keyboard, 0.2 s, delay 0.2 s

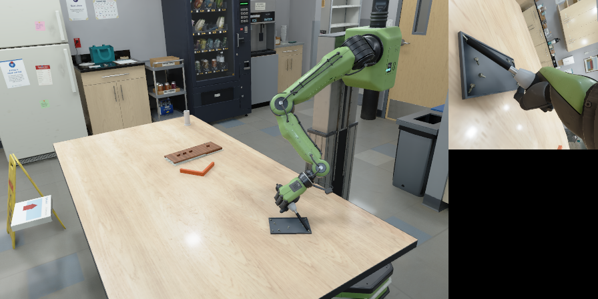R 187 748 1137, -42 85 32, -76 -13 -63, 0, tips 35 64 103, 20 38 68, 6 37 68, -9 33 62. Base. Camera 778, -2 40 92, 100 4 0

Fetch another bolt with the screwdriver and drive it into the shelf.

> r1 s1
